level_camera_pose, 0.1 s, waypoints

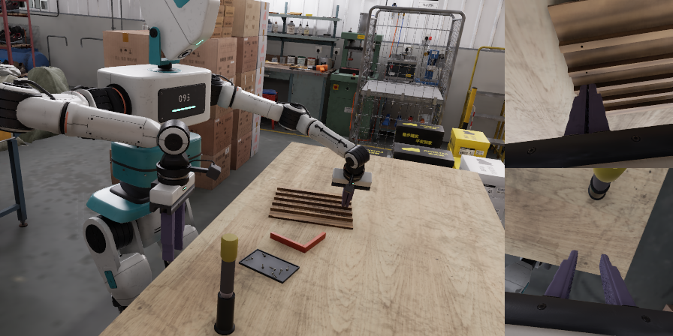R -141 501 804, -1 100 0, -23 0 -97, 38. L 387 628 1399, 9 86 51, -98 0 18, 2. Base. Camera 678, 2 35 94, 100 -7 0
R465625451499600500477500403038 L597657600509586551402500518002 B500500500

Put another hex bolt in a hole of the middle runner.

R465625451499600500478500402038 L597658602509586550402500518000
